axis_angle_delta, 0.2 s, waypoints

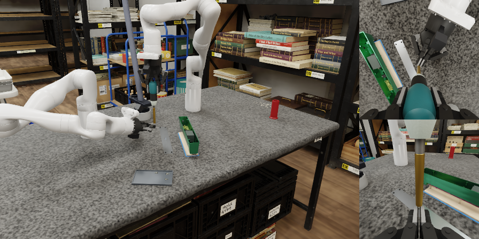R 325 -135 94, -25 92 -32, 96 26 0, 2. L 321 -114 272, -1 0 -100, -76 -65 1, 37. Camera 1412 -773 628, -75 55 -37, 59 81 1

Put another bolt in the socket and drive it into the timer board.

right position: 0.1 -0.1 0.1; rotation: -0.96 -0.11 0.24 0.5; gripper: 0.0
left position: -0.2 0.0 0.2; rotation: 0.02 -0.04 1.00 19.6; gripper: 2.7
